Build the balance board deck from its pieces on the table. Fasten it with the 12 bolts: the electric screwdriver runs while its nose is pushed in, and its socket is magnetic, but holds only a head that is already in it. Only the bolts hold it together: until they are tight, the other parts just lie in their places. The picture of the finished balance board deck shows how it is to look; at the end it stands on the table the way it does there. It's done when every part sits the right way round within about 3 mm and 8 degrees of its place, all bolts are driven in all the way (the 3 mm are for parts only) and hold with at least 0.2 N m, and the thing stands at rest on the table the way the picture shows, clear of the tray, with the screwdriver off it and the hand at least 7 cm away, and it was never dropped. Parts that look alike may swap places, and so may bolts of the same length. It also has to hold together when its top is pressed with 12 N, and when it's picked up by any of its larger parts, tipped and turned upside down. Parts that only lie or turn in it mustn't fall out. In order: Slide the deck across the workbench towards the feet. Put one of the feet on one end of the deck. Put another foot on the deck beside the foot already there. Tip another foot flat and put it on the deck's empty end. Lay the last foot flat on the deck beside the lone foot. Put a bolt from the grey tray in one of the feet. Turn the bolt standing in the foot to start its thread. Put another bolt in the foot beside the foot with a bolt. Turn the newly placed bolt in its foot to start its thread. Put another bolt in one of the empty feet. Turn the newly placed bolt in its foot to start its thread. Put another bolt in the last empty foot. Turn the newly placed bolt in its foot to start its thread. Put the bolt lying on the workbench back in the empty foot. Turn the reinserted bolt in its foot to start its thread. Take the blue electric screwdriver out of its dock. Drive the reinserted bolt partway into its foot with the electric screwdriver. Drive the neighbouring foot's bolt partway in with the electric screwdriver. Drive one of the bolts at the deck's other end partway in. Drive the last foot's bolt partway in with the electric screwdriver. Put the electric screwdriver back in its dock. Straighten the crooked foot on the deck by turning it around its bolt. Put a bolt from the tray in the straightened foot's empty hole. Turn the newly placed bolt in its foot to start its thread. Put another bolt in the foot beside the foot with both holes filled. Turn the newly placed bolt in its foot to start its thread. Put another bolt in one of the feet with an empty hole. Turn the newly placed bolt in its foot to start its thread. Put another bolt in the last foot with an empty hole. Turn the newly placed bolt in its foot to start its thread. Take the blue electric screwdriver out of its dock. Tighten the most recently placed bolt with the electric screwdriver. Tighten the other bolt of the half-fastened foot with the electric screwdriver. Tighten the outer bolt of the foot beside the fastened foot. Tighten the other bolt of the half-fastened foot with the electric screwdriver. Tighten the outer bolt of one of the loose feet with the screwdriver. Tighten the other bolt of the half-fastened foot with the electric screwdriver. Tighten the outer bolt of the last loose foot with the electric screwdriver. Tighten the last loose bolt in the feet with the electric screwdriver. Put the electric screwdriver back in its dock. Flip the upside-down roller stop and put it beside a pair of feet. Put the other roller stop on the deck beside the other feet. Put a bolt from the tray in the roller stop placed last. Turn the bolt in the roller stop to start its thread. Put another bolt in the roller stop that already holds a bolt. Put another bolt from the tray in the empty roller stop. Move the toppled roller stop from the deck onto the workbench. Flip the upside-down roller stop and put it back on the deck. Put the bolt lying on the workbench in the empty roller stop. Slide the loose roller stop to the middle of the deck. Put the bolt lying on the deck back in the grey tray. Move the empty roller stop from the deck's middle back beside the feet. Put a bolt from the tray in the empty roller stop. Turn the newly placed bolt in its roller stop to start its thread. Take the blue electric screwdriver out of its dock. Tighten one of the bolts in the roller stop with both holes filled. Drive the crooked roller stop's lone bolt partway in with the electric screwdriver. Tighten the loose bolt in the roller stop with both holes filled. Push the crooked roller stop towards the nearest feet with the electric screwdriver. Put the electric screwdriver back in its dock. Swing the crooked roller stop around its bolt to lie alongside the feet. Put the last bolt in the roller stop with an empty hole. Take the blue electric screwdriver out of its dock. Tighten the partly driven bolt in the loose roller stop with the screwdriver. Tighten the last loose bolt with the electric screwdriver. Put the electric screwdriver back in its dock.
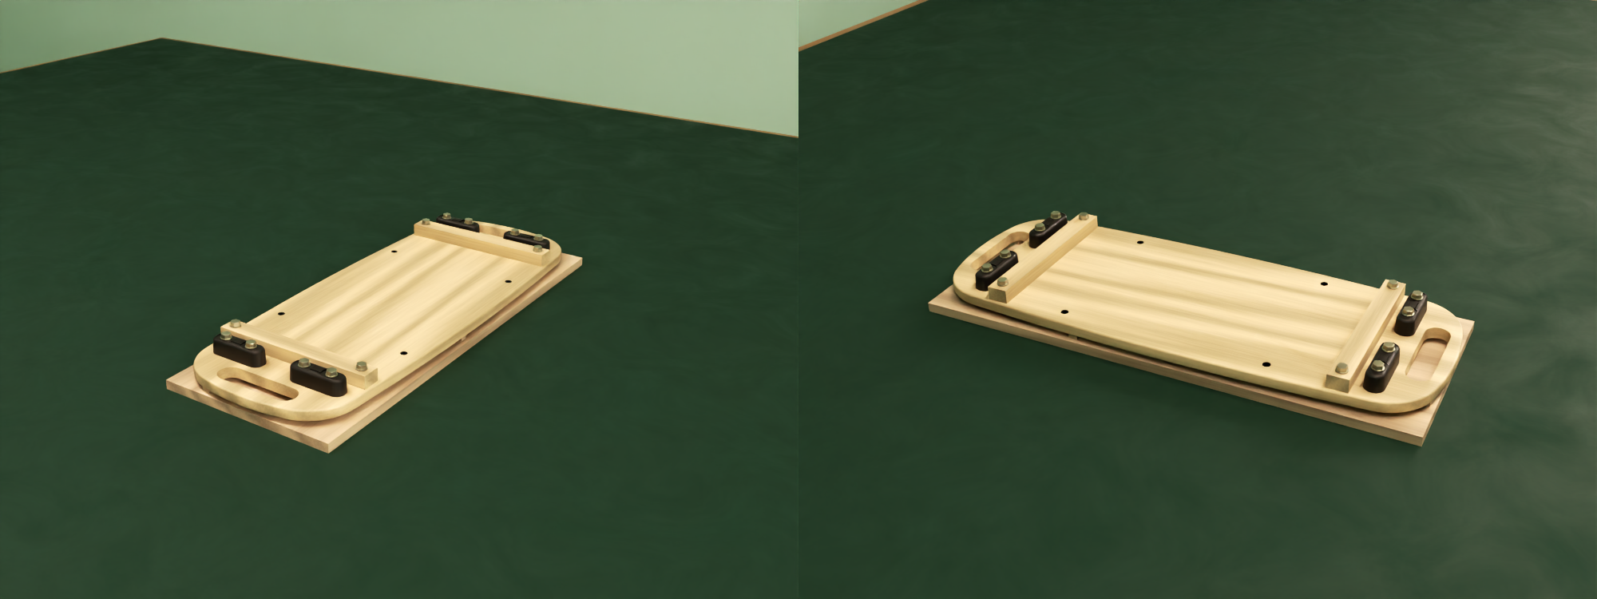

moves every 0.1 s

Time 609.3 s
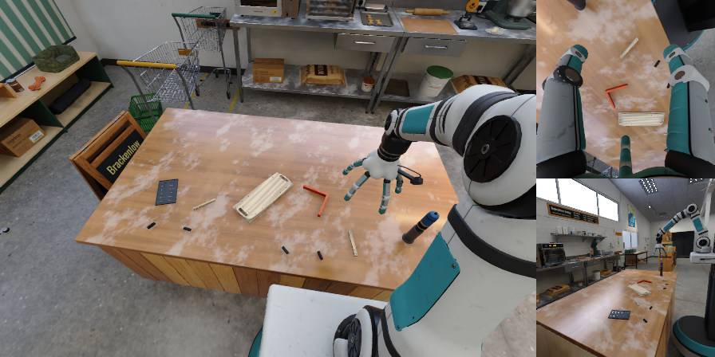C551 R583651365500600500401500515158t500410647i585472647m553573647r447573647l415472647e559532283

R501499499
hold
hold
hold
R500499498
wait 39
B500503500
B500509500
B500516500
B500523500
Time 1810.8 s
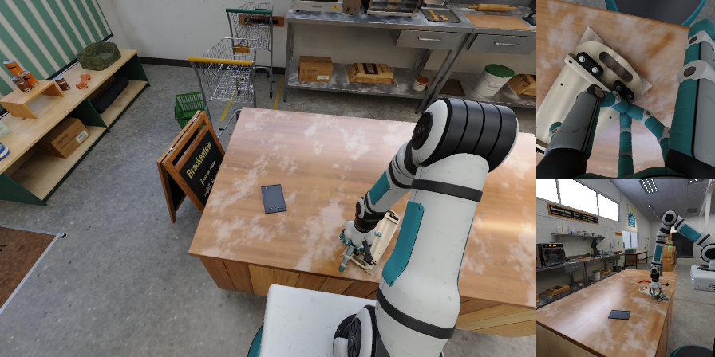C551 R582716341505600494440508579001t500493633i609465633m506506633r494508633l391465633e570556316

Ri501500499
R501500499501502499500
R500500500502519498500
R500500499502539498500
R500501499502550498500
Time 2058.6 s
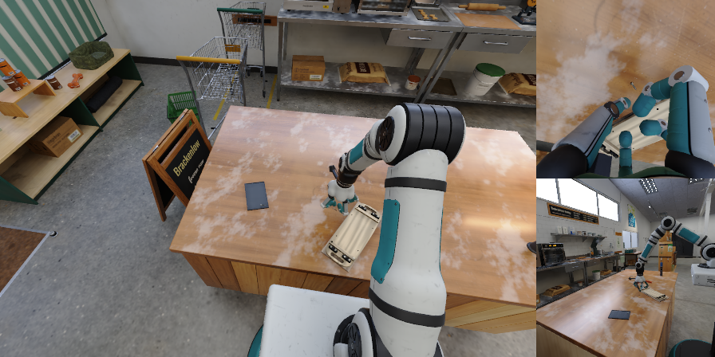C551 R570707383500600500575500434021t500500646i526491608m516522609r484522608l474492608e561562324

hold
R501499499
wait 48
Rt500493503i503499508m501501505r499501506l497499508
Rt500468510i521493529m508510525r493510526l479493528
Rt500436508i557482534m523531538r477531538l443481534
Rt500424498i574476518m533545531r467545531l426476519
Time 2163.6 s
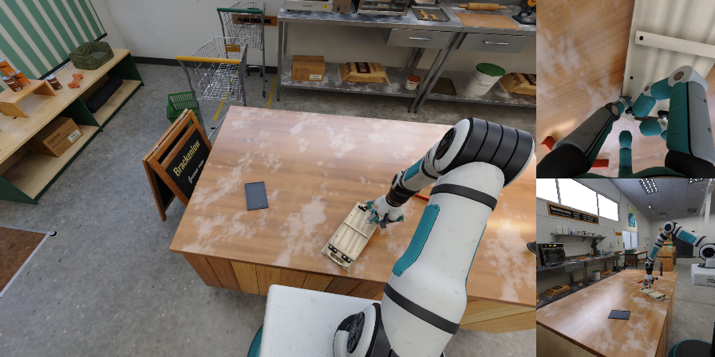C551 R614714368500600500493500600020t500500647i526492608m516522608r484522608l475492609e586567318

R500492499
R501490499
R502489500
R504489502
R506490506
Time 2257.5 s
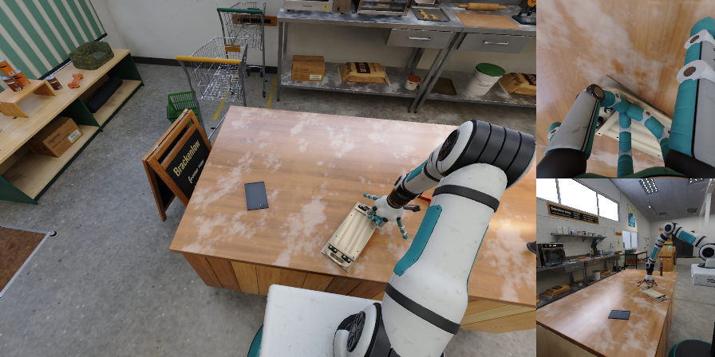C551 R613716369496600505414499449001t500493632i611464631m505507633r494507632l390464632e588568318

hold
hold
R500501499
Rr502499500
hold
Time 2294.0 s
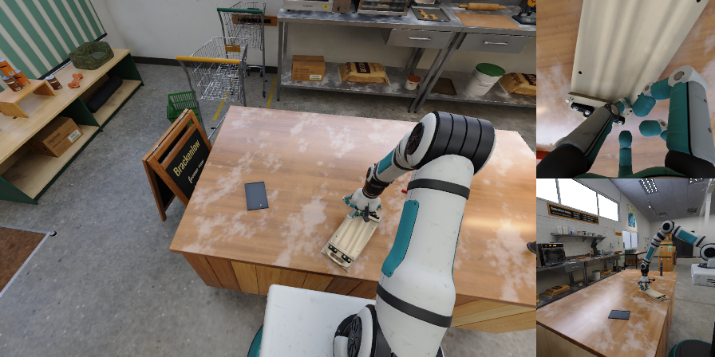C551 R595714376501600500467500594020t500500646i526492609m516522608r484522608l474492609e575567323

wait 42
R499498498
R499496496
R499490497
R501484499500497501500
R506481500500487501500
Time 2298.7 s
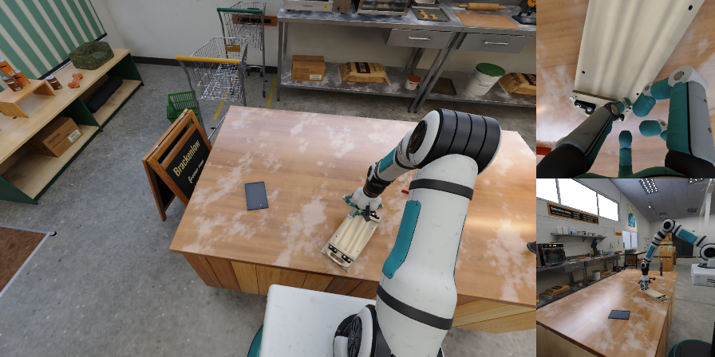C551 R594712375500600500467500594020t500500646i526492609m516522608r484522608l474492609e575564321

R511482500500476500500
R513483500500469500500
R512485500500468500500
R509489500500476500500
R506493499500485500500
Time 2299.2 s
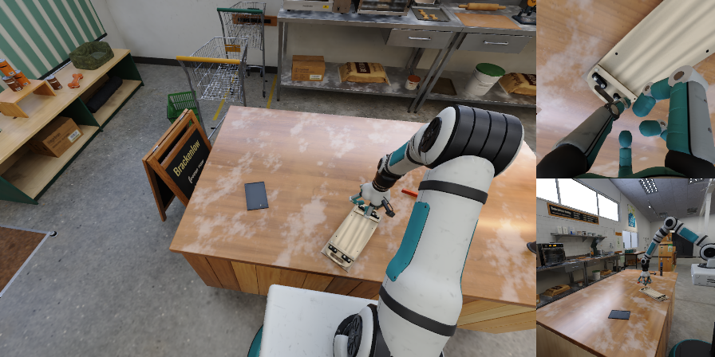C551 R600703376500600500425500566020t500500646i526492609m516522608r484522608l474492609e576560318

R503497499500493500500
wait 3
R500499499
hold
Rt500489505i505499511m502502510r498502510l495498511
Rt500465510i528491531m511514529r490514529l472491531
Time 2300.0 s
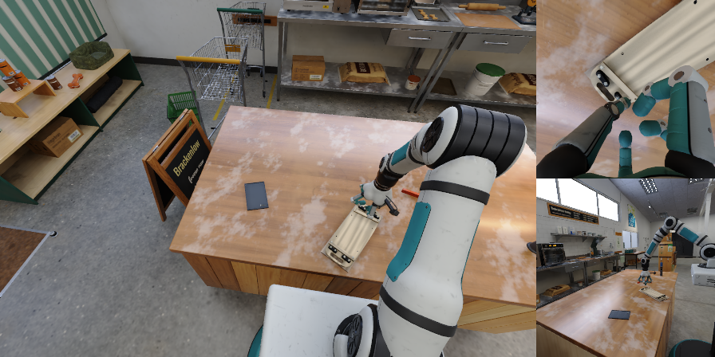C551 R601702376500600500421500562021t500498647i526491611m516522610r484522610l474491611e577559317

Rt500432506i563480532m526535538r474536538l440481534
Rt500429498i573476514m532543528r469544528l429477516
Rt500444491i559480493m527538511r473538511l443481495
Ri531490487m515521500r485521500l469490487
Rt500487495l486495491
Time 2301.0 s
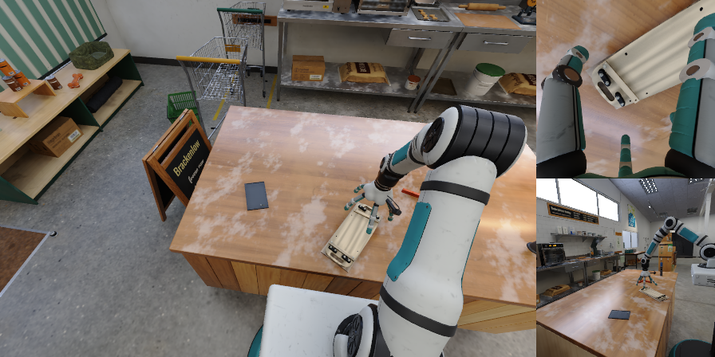C551 R602702376500600500417500556158t500412647i613464629m552571647r448571647l388463630e577560317

R513502500501467500500t500511500m494491500r506492500
R510501500501472500500t500509500m493491500r506492500
R507501499500481500500t500507500m493491500r506492500
R504501499500489500500t500505500m493491500r506492500
Rt500505500m493491500r506492500
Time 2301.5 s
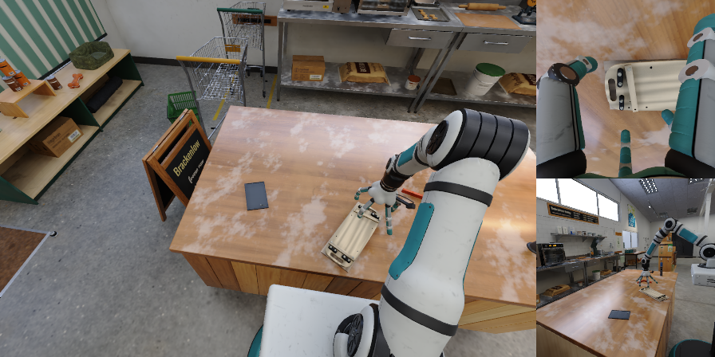C551 R607704376500600500400500510127t500427647i613464629m541556647r458558647l387463629e580562318

R501499499500499500500t500506500m493491500r506492500
Rt500507500m493491500r506491500
Rt500508500m493491500r506491500
Rt500508500m493490500r507491500
Rt500508500m493490500r507491500
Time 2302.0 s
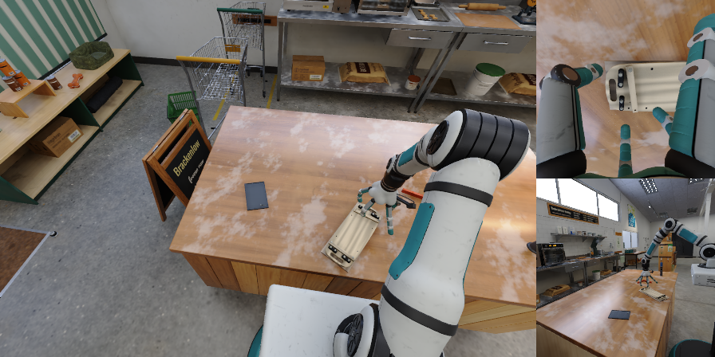C551 R607704376500600500400500509098t500438647i613464629m531543647r467545647l387463629e580562318

Rt500508500m493490497r507491500
Rt500508499m493490492r507490496
Rt500509500m493490489r507490492
Rt500510500m494491489r507491489
Rt500511497m494492493r506492489
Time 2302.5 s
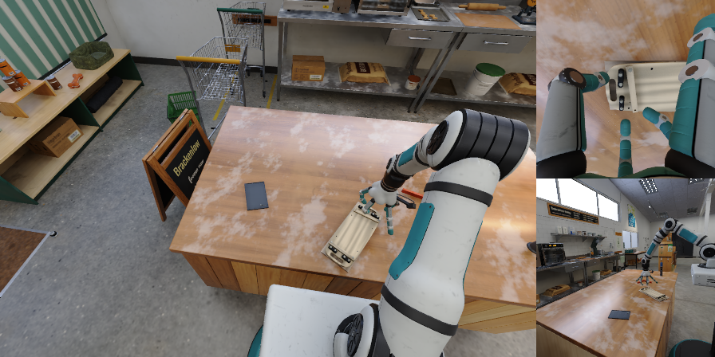C551 R607704376500600500400500509064t500451647i613464629m520528636r478530640l387463629e580562318

Rt500511493m494492496r506492493
Rt500511489m494492498r506491496
Rt500511489m496495500r506492499
Rt500511492m498497500r503495499
Rt500510496m499498500r503496500
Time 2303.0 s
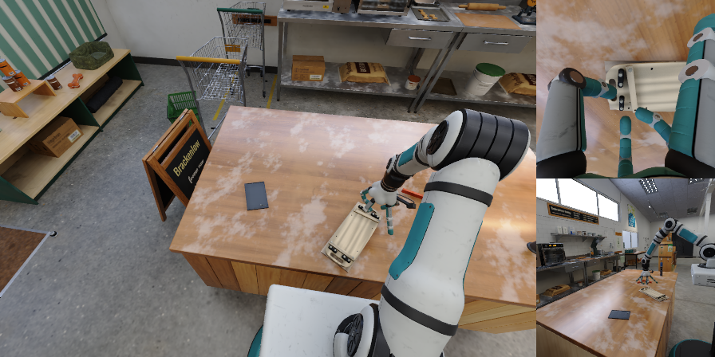C551 R607704376500600500400500509036t500469634i613464629m513519633r486519633l387463629e580562318

Rt500507499
Rt500506500
Rt500505500
Rt500502500r500501500
Rm500501500
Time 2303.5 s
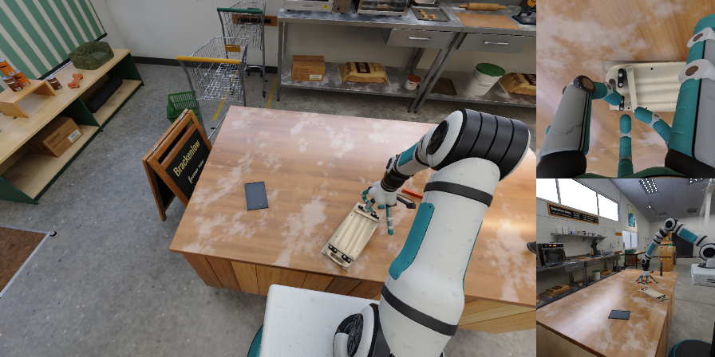C551 R607704376500600500400500509027t500478633i613464629m513517633r488517633l387463629e580562318

hold
hold
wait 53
R500500499500502500500t500502500m499498500r501498500
R504505494501511501500t500501500m500499500r500499500
R508510488502521501500t500505497i499500501m497496497r503495497l501500501
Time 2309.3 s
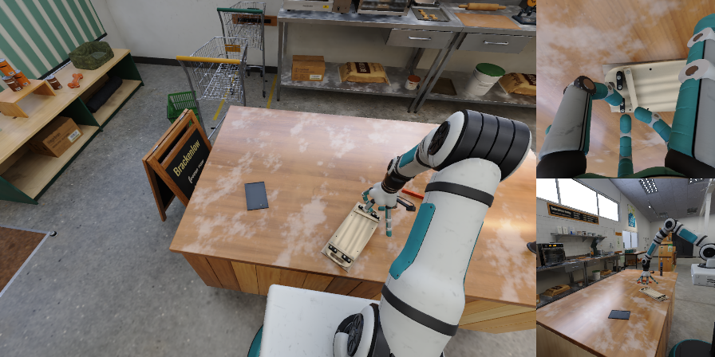C551 R609705375499600501402499520026t500479633i613464629m512517633r488517633l387463629e581562318

R511512485502525502500t500512492i496501503m493491493r507490493l504501503
R511512485502526503500t500518486i493502506m490486488r510486487l506502506
R511512486502525503500t500515489m491488490r509488489l506502505
R509512488502523502500t500492507i504499497m504505506r496506506l496499497
R505512492501514501500
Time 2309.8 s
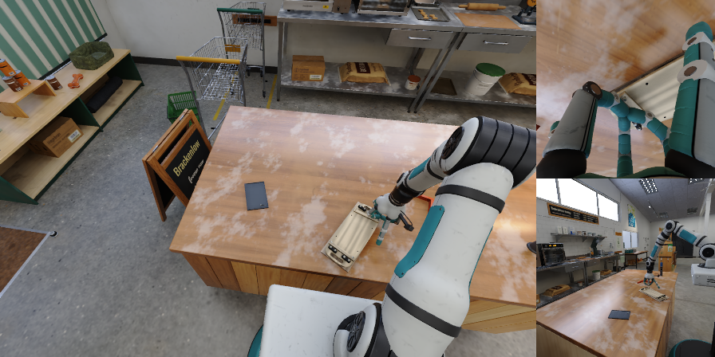C551 R613712369496600505419494558001t500493624i608465634m506507625r493506626l393465634e587564316

R501510497500505501500i505498495m504508507r496508507
R500505499500501500500t500496503
hold
hold
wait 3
R500500499
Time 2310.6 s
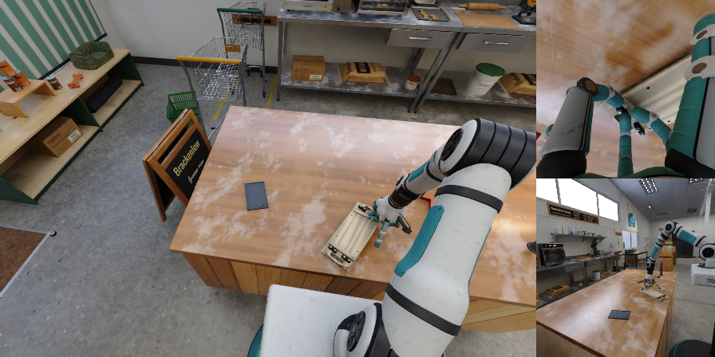C551 R614715368496600505422493562019t500482633i612463629m510515632r489514633l387464629e588566317

R500502499
R500503499
R500503499
hold
hold
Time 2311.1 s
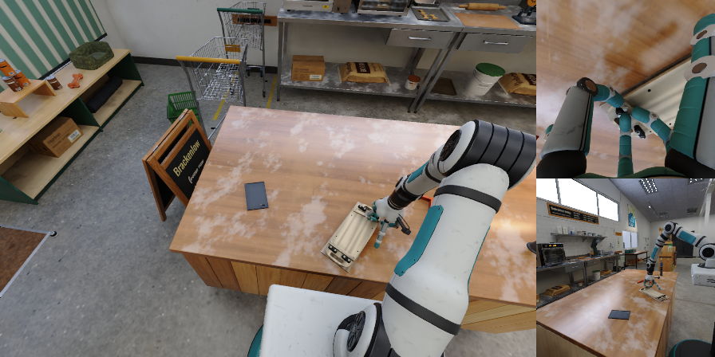C551 R614716368496600505422493562019t500482633i612463629m510515632r489514633l387464629e588567318

hold
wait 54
R500499500500500501500t500501500r501500500
R500500500t500504498i498501502m498497498r503497498l502501502
Rt500509494i496501504m495493495r505493495l505501504
Rt500512491i494502505m493490492r507490492l506502505
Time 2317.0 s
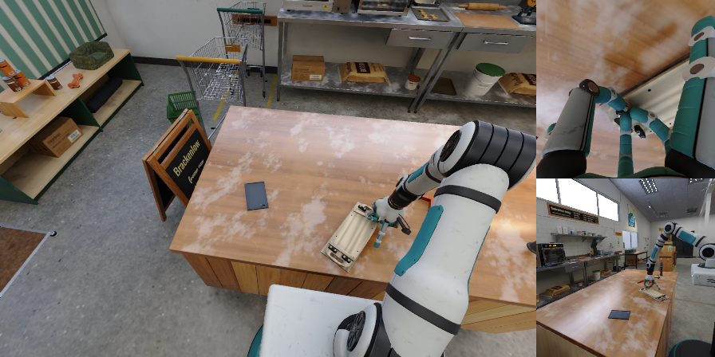C551 R614716368495600505422493562009t500488629i610464631m508511630r493510630l390464632e589568318

Rt500509494i494502505m495493495r505493494l506502505
Rt500494505i503499497m502504504r498505504l496499496
Rt500491507m504506505r496507505
Rt500491507m504506506r496507506
Rt500497502r497505504
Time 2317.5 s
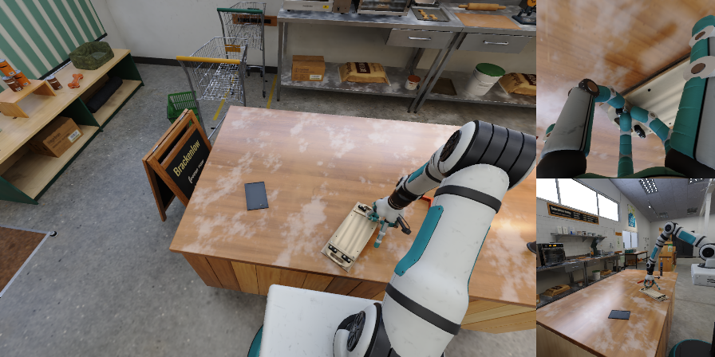C551 R614716368495600505422493562016t500483633i612464630m509513633r491513633l388464629e589568318

Rm501501501r499501501
hold
hold
hold
hold
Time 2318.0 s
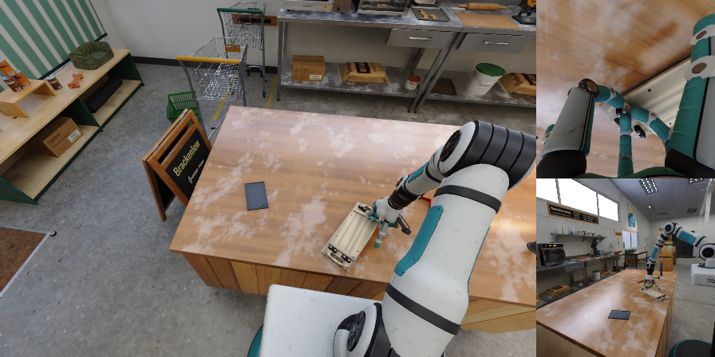C551 R614716368495600505422493562017t500484633i612463629m510513633r490514633l387464629e589568318

hold
hold
hold
hold
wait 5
Rt500502500m499498500r501498500
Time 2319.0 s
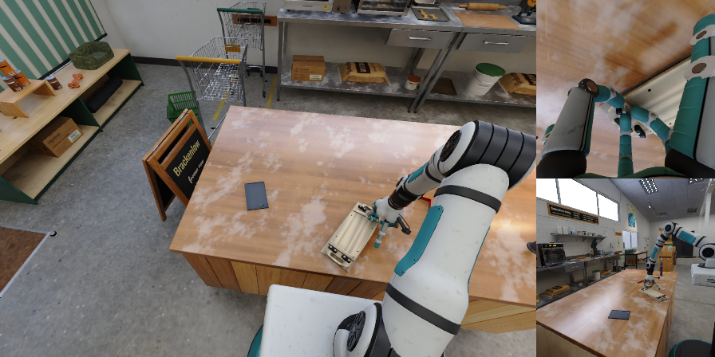C551 R614716368495600505422493562017t500484633i612463629m510513633r490514633l387464629e589568318

Rt500505500m497496500r503495500
Rt500505500m497496500
Rt500505500m497496500r504495500
Rt500505499m497495499r504495499
Rt500505500m496495500r504495500
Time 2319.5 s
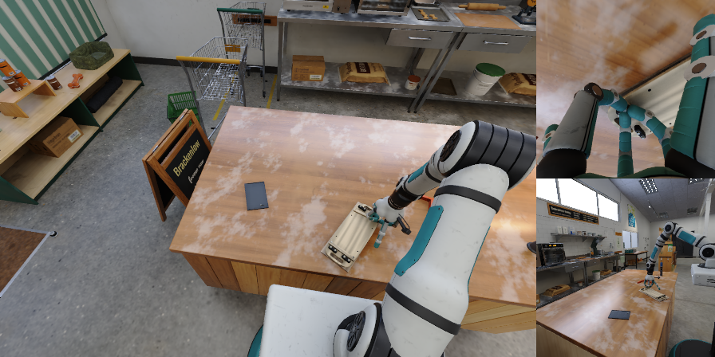C551 R614716368495600505422493562003t500491633i612463629m507508633r494507634l387464629e589568318

Rt500500499m496495500r501499499
Rt500501500m498499499r502499499
Rt500502499i499500502m499499498r502498498l501500501
Ri498501502
Ri497501503l502500502
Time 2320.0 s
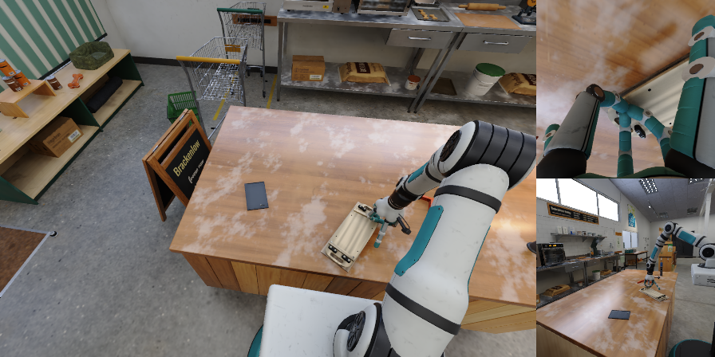C551 R614716368495600505422493562001t500492632i611464631m506507633r495506633l388464629e589568318

Ri497501503l502501502
Rl502501502
Rl503501503
hold
hold
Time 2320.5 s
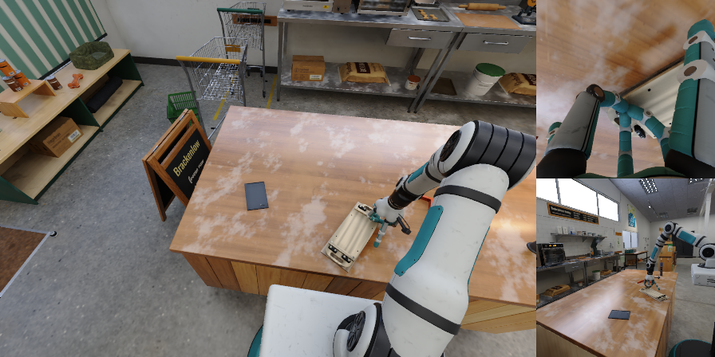C551 R614716368495600505422493562000t500493632i609465633m506506633r495506633l391465632e589568318

hold
hold
hold
hold
hold
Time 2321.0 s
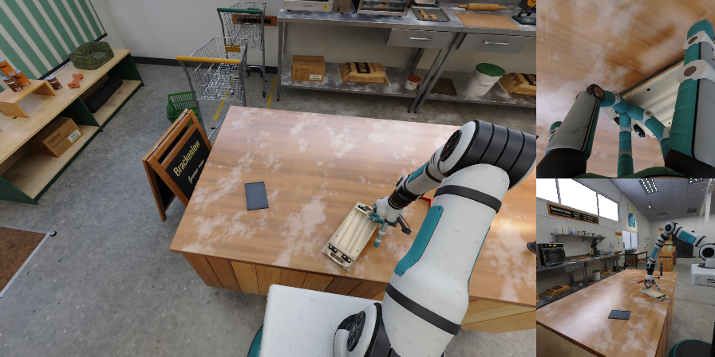C551 R614716368495600505422493562000t500493632i609465633m506506633r495506633l392465633e589567318

hold
R501500499
hold
hold
hold
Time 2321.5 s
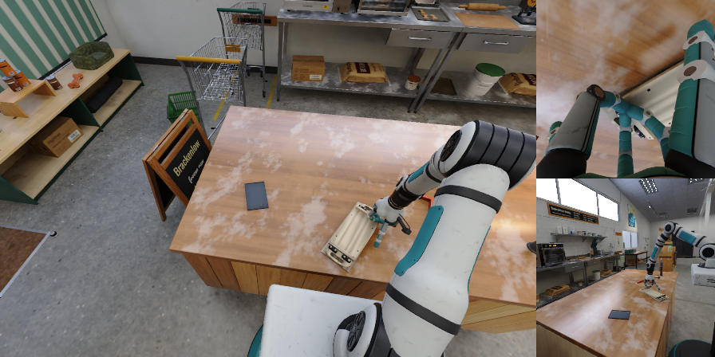C551 R614716368495600505422493562000t500493632i609465633m506506632r496506633l392465633e589567318

hold
hold
hold
hold
hold
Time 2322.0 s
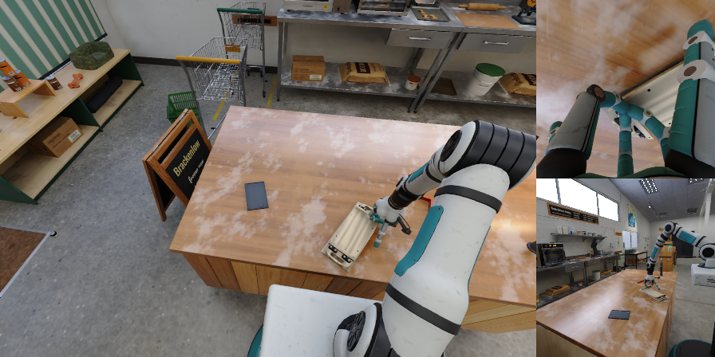C551 R614716368495600505422493562000t500494631i609465633m506506632r496505632l392465633e589568318

hold
hold
hold
hold
hold
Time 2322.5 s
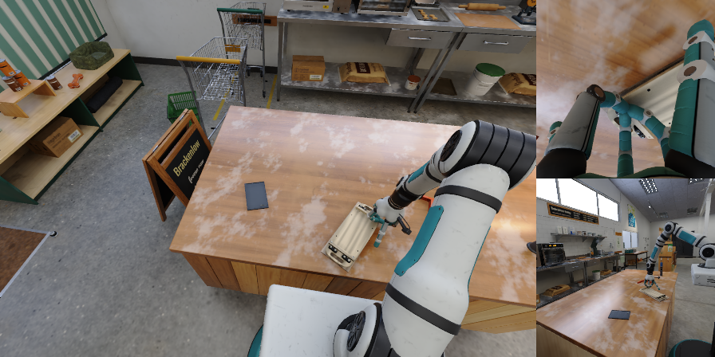C551 R614716368495600505422493562000t500494631i609465633m506506633r496505632l392465633e589567318

hold
hold
hold
hold
hold
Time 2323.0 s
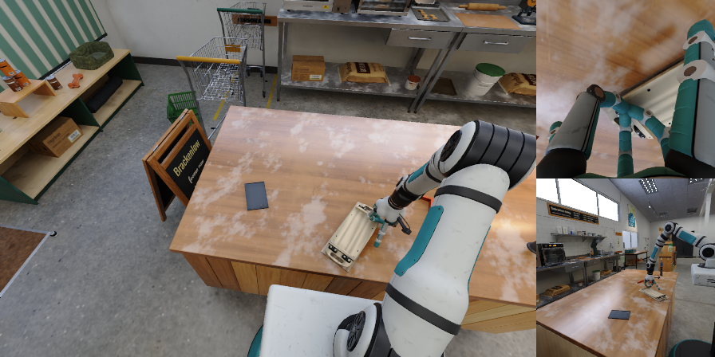C551 R614716368495600505422493562000t500494631i609465633m506506633r496505632l392465633e589567318

hold
hold
hold
hold
hold
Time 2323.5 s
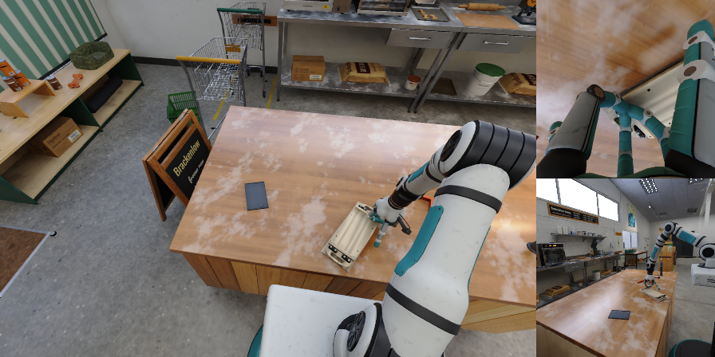C551 R614716368495600505422493562000t500494631i609465633m506506633r496505632l392465633e589567318

hold
hold
hold
hold
hold
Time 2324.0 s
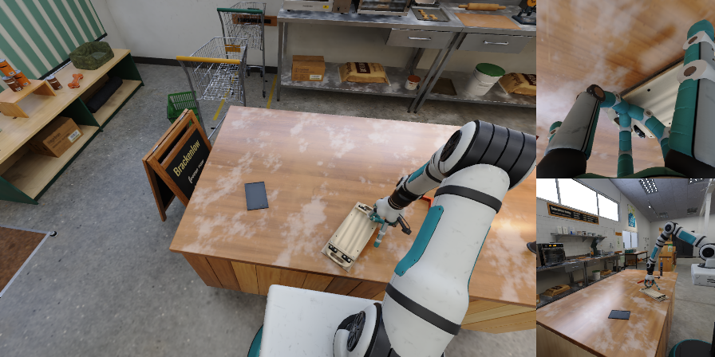C551 R614716368495600505422493562000t500494632i609465633m506506633r496505632l392465633e589567318

hold
hold
hold
hold
hold
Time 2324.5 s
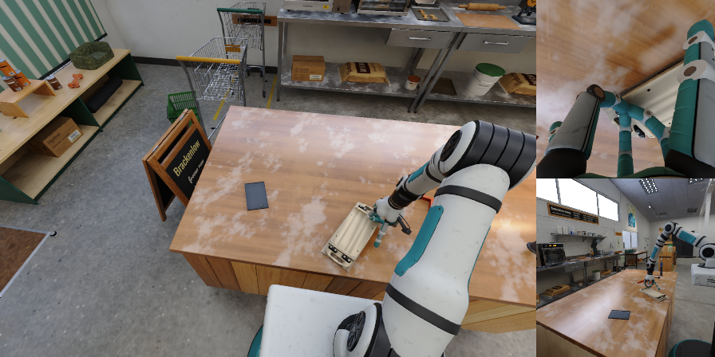C551 R614716368495600505422493562000t500494631i609465633m506506633r496505632l392465633e589567318

hold
hold
hold
hold
hold
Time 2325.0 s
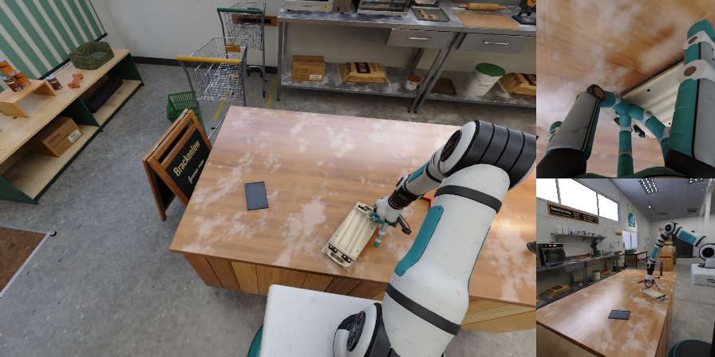C551 R614716368495600505422493562000t500494631i609465633m506506633r496505632l392465633e589567318

hold
hold
hold
hold
hold
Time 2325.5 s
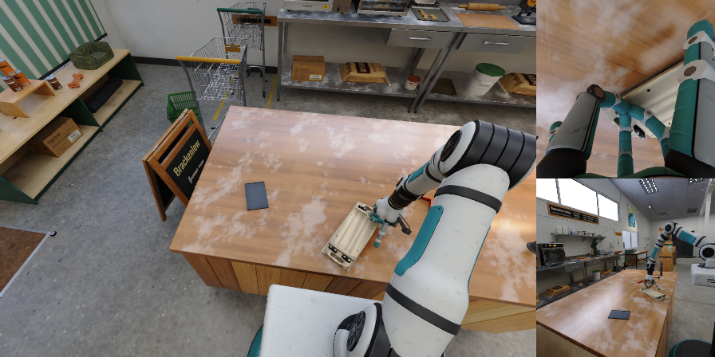C551 R614716368495600505422493562000t500494631i609465633m507506633r496505632l392465633e589568318

hold
hold
hold
hold
hold
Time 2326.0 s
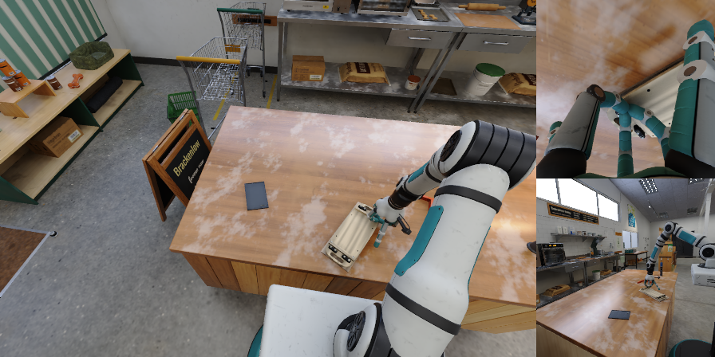C551 R614716368495600505422493562000t500494631i609465633m507506633r496505632l392465633e589567318

hold
hold
Rt500499501i501500499m498500499r500501500l499500499
Rt500496501i503499498m499502499r498503500l497499498
Rt500494501i504499496m500504499r497505500l496499496
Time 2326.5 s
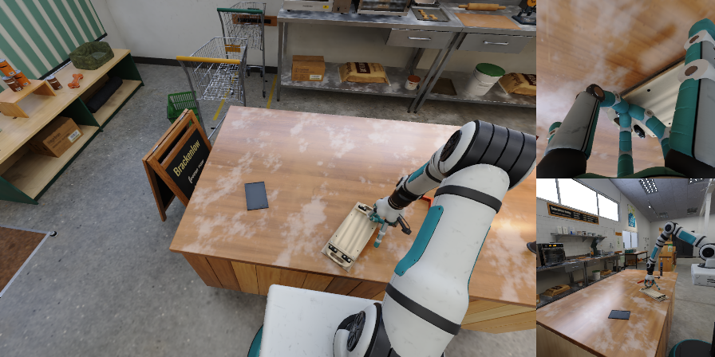C551 R614716368495600505422493562001t500492631i611464631m507507633r495506632l390464632e589568318

Rt500494501m501504499r497505500
Rt500494502i502499498r497504501
Ri504499496m500502500l498499499
Rt500499501i504499496r499501501
Rt500501500i502499498
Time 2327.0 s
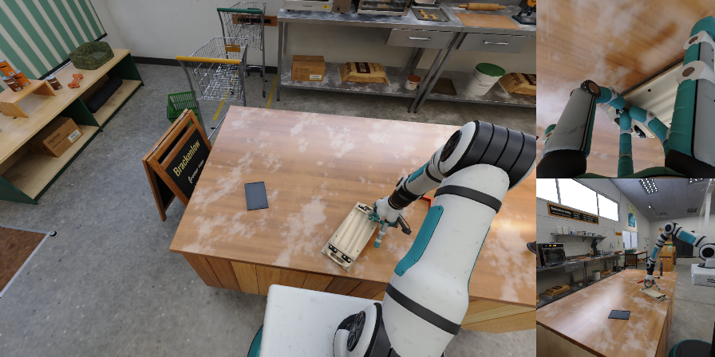C551 R614716368495600505422493562011t500486633i611464631m508511632r492510632l387463629e589568318

Ri503499497
Ri503499497
Ri501500499
Ri501500499
hold
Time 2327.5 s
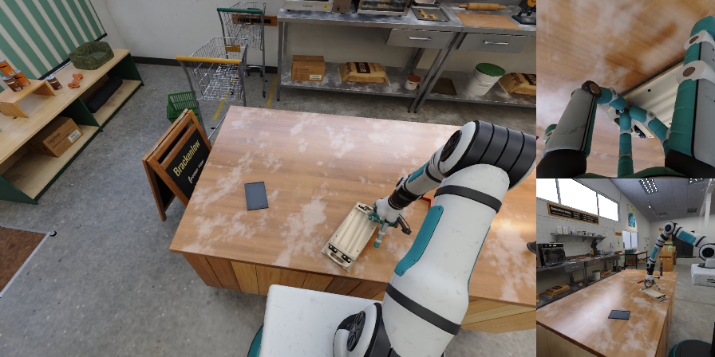C551 R614716368495600505422493562010t500487633i611464631m508511632r492511633l387463629e589568318

Ri502499498
hold
Rm500499500
Ri501500499
hold
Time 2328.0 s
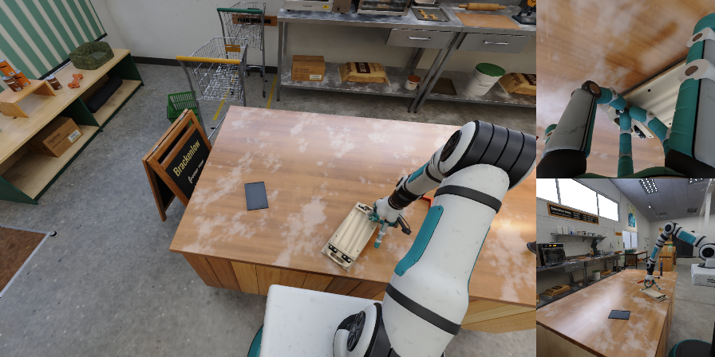C551 R614716368495600505422493562010t500487633i613463629m508511632r492511633l387463629e589568318

hold
hold
Ri502499498
hold
hold
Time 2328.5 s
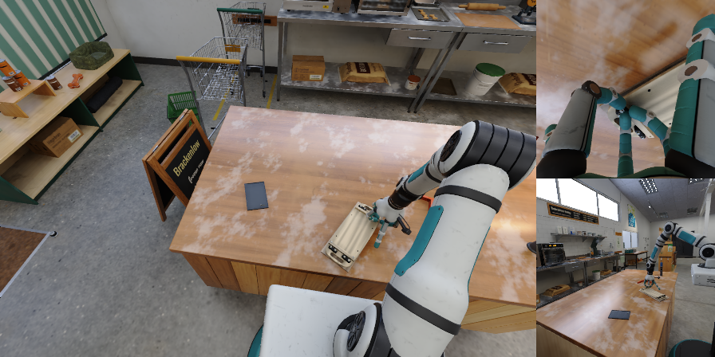C551 R614716368495600505422493562010t500487633i612464630m508510632r492511633l387463629e589568318

Ri500500499
hold
hold
hold
Ri500500501
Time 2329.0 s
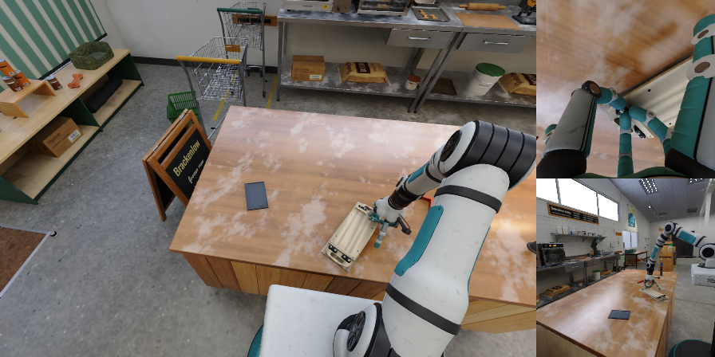C551 R614716368495600505422493562010t500487633i612464629m508510632r492511633l387463629e589568318

hold
Ri500500501
Rt500497500m502503500r498503500
Rt500494500m503505500r497505500
Ri501500499
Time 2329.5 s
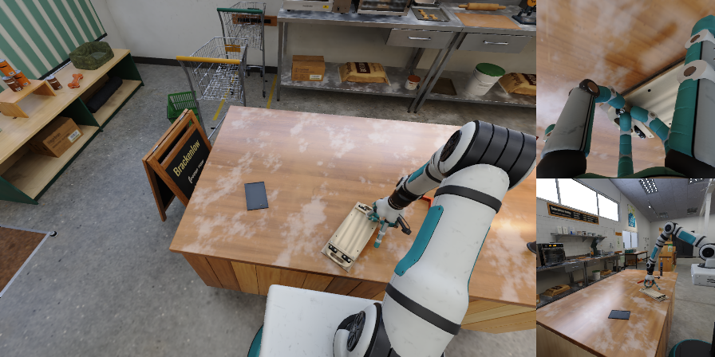C551 R614716368495600505422493562017t500483633i612464630m510513632r490513633l387463629e589568318

hold
Rr499501500
Ri502499498
hold
hold
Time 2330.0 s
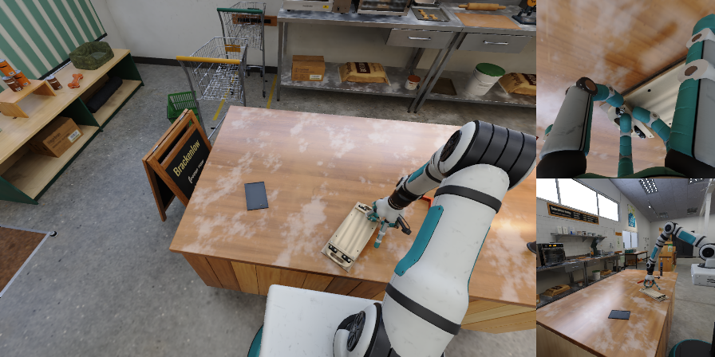C551 R614716368495600505422493562021t500481633i612464630m511515632r489515633l387463629e589568318

Ri500500499
hold
hold
hold
Ri500500501
hold
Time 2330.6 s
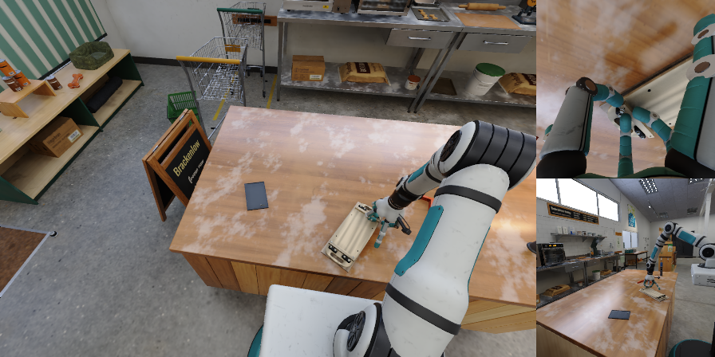C551 R614716368495600505422493562021t500481633i613463629m511515632r489515633l387463629e589568318

Ri500500501
hold
hold
Ri501500499
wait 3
Ri502499498
hold
hold
